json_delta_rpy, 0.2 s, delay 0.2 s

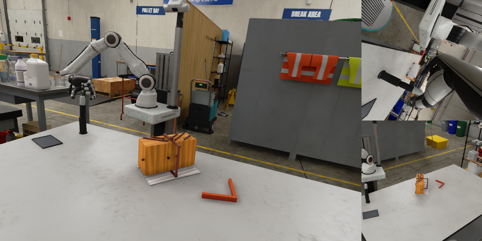R 441 -188 199, 61 73 -31, -78 63 -5, 56, tips 21 10 177, 21 113 176, 9 62 106, -15 57 94, -30 55 85. Base. Camera 1173 1024 503, -81 -51 -30, -56 82 10

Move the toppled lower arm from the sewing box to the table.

{"arm": {"position": {"x": 42.5, "y": 0.1, "z": 2.2}, "rotation": {"roll": -0.9, "pitch": -2.0, "yaw": -7.5}, "grip": 0.24, "thumb": {"thumb_x": 0.5, "thumb_y": 7.3, "thumb_z": -10.7}, "index": {"index_x": 1.3, "index_y": -7.3, "index_z": -2.3}}}
